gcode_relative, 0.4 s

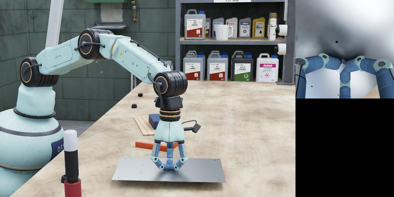R 533 -394 785, -1 -5 -100, 10 -99 5, 3, tips 0 -16 132, 5 4 132, -5 4 132. Base. Camera 687 -1530 1244, -18 96 -21, 98 18 -1

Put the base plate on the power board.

G91 G1 X0.7 Y-0.4 Z8.9 A0.0 B0.0 C0.0 S0.0
